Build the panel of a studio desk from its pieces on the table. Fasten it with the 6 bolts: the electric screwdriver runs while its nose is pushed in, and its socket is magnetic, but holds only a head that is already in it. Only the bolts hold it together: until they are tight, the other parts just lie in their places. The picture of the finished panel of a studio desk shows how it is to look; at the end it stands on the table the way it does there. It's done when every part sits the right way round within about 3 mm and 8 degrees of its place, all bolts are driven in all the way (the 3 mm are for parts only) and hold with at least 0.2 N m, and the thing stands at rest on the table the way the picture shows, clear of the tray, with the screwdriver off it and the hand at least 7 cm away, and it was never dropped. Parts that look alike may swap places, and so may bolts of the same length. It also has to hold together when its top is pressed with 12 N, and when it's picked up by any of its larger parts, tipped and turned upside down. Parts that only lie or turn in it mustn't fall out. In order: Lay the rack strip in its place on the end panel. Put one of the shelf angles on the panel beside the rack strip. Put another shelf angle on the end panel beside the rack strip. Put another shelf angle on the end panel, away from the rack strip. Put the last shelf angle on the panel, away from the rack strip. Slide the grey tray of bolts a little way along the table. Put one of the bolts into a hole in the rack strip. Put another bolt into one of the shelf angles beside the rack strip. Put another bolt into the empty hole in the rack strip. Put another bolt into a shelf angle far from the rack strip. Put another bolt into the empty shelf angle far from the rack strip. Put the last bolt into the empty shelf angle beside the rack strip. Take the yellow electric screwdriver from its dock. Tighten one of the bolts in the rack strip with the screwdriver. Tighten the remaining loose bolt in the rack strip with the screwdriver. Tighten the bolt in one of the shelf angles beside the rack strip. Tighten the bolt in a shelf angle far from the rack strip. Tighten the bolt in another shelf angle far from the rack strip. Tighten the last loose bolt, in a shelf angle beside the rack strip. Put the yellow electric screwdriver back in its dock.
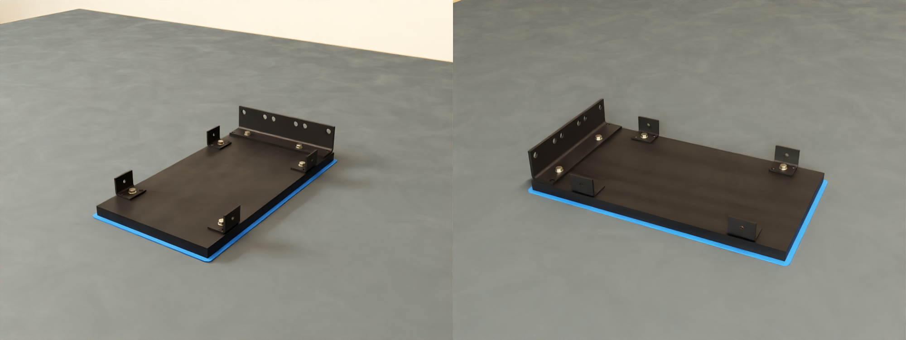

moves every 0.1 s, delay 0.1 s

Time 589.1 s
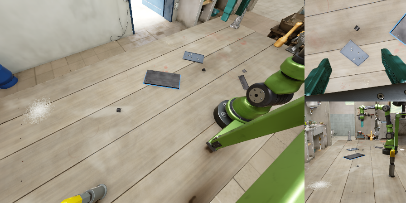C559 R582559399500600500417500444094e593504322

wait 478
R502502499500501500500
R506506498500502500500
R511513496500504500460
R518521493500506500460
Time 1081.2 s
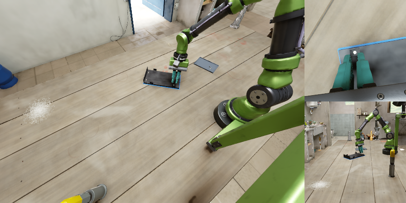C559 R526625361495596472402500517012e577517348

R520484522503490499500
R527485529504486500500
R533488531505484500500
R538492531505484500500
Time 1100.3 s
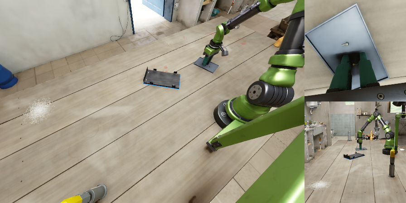C559 R586634410500600500418500443019e601521357

R500490500501486501500
R500491500501479501500
R499492501501474501500
R498493501501472501500
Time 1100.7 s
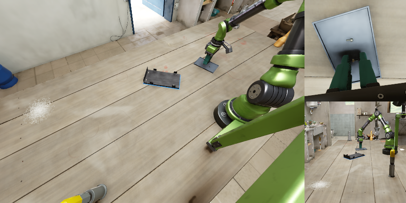C559 R586630409498600501435500424019e603519355

R499494501501471502500
R500494501502471504495e509499496
R499494502502471506500e505498496
R499494502502472508500e503498497
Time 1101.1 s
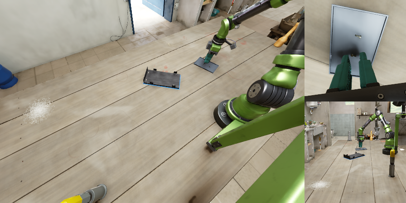C559 R585627410493600502473500404018e607519353

R499494501501472510500e505500499
R499494501500472511500e507503502
R500495501499473512500e507507507
R500495501497474513500e506509510
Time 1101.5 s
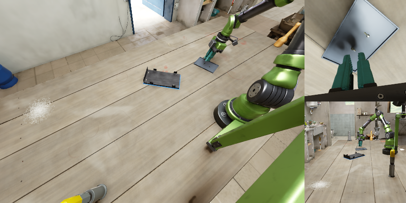C559 R585624411478598497515500401014e609519353

R499497500496476513500e504512514
R499499500496478511500
R500502500497483508500
R500505500498488505500
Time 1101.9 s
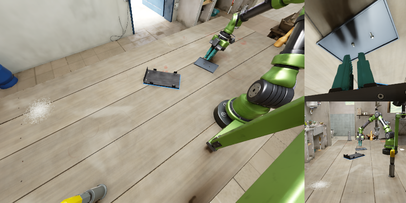C559 R584623411465592481548500412014e612524358

R499506500498493503500
R499505500499496502500
R500503500
hold
